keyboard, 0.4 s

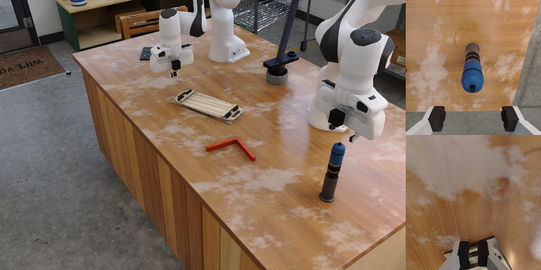R -149 841 1568, 0 100 0, 87 0 48, 9. L 377 654 869, 1 100 0, 54 -1 -84, 62. Camera 917, -1 60 80, 100 2 0

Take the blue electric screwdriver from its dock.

R> a56 r7 w73 e26
